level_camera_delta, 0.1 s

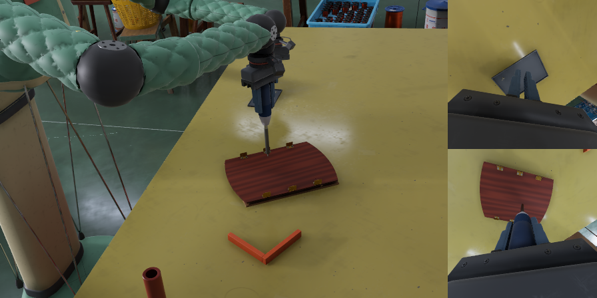R 52 657 1237, 2 100 -2, -76 0 -65, 36. L 110 814 1728, -7 96 -26, -88 -18 -44, 9. Camera 1655, -5 54 84, 100 9 0

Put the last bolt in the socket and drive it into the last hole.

R495510449499500500464 L504512538522485497501
